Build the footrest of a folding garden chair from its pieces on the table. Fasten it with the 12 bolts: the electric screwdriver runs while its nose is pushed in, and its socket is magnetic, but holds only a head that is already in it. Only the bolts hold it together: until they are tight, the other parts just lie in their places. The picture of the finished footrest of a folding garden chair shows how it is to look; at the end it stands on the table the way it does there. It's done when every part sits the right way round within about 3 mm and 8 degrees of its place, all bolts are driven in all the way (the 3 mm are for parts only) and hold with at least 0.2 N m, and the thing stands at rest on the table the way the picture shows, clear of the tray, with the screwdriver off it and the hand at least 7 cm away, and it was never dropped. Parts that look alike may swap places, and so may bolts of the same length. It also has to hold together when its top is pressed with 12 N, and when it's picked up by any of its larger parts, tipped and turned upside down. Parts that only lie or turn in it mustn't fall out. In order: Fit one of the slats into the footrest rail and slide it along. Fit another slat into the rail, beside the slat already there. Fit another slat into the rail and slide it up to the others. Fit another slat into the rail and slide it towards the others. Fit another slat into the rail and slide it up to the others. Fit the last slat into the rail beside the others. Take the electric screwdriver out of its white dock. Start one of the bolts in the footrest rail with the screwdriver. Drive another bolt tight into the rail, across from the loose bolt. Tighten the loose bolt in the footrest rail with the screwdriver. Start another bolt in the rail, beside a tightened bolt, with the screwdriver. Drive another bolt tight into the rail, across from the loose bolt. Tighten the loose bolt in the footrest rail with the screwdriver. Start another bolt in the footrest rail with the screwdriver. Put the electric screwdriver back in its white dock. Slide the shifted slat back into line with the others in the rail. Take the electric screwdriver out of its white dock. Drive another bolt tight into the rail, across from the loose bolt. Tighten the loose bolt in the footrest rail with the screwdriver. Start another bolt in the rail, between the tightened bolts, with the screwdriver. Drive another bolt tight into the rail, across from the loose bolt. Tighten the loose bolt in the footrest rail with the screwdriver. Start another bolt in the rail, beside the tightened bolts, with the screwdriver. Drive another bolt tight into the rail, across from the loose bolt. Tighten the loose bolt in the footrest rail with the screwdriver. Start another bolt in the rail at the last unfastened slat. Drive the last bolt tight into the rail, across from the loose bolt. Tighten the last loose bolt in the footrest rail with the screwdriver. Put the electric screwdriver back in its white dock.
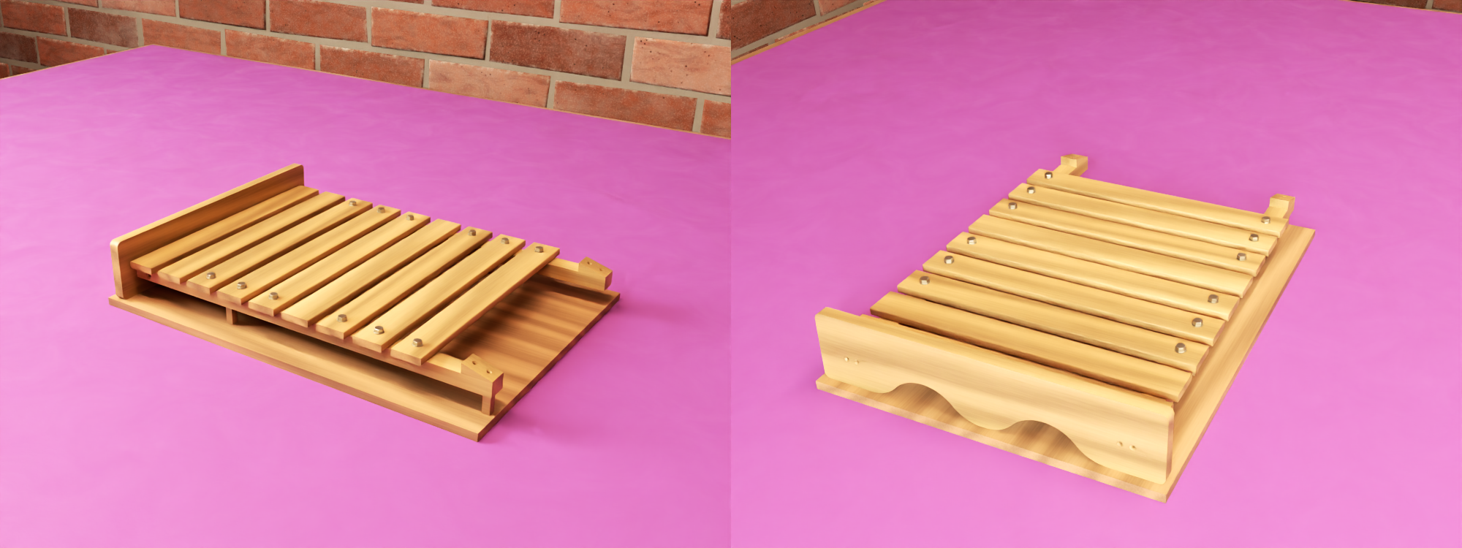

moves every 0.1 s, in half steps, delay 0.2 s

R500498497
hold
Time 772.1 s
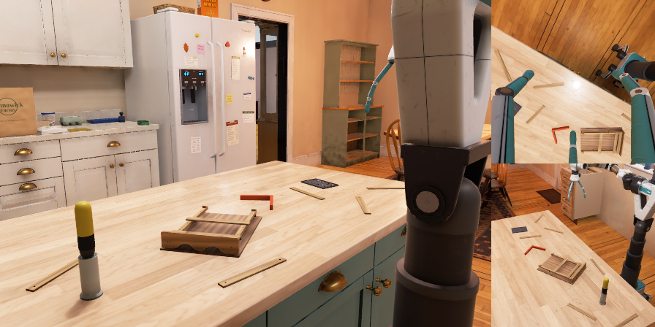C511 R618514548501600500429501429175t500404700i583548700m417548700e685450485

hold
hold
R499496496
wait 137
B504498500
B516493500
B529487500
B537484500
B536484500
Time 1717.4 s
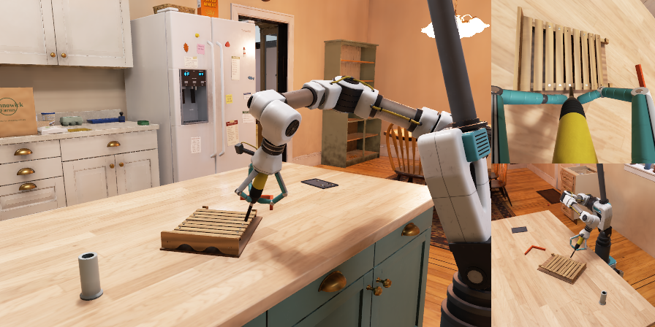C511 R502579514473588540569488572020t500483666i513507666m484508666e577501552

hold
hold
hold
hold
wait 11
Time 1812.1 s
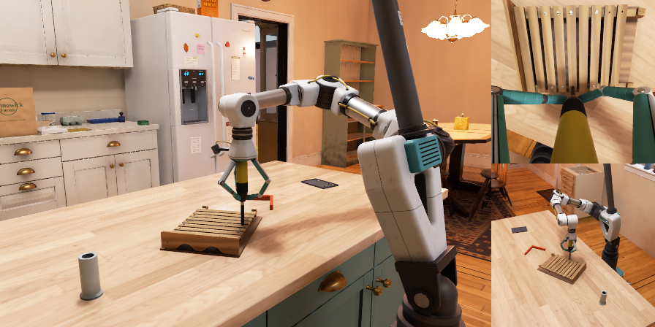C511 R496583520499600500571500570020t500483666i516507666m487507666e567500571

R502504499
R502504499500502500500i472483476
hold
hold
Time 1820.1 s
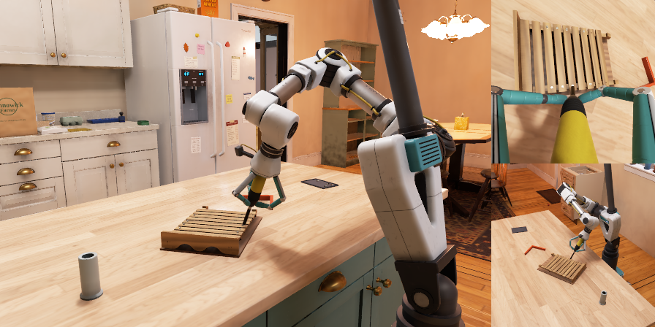C511 R501582513473589537574494567020t500483666i515508666m487507666e564480553

hold
hold
hold
hold
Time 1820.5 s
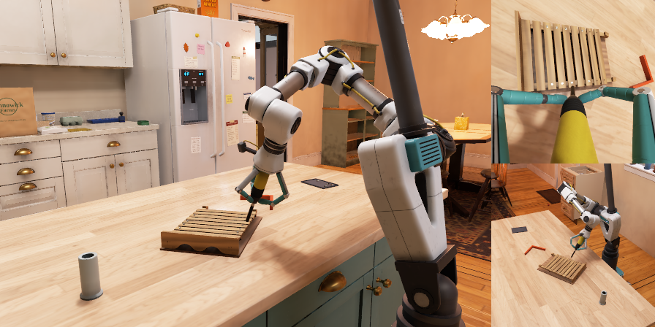C511 R503580512474589537575494566020t500483666i515508666m487507666e565479554

hold
hold
hold
hold
hold
hold
hold
hold
hold
Rm519488486
hold
hold
hold
hold
hold
hold
hold
hold
hold
hold
hold
hold
hold
hold
hold
hold
hold
hold
Ri473482476
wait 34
R500492497
R502480499
R502470499
R502466496
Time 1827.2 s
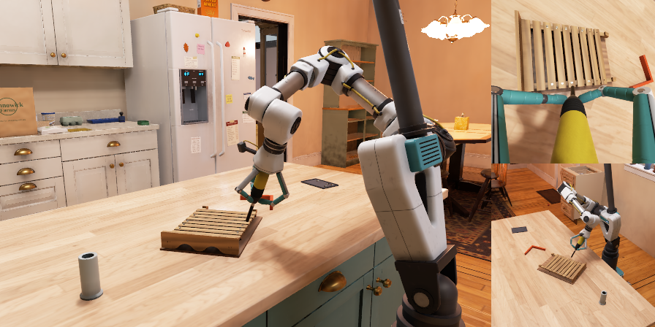C511 R503580512474589537574494566020t500483666i515508666m487507666e565479553

R502470496
hold
hold
R500494497
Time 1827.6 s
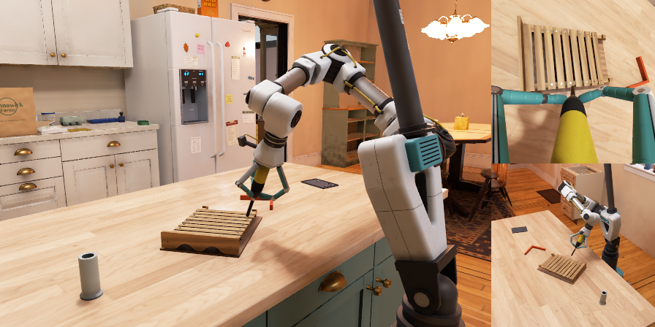C511 R503575512474589537574494567020t500483666i515508666m487507666e567477554

hold
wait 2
B500499500
B500493500
B500484501
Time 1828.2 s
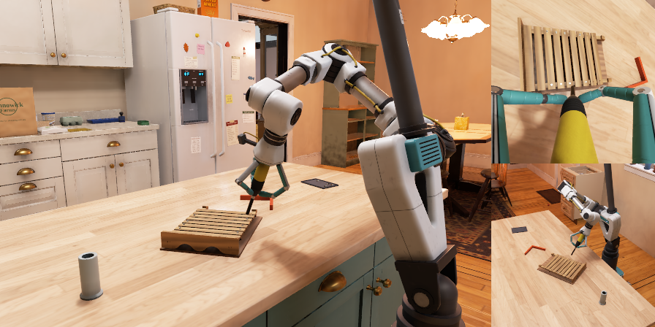C511 R503574512474589537575494566020t500483666i515508666m487507666e567477554

B500473502
B501463502
B501455502
B501448502
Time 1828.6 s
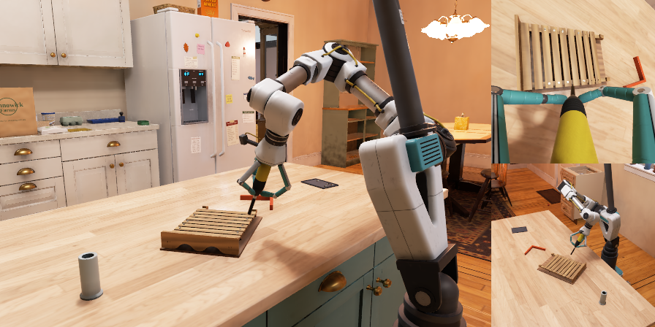C511 R505575515474589538574493567020t500483666i515508666m487507666e572477559

B500443502
Rm519489485 B501440503
B501436504
B501432503
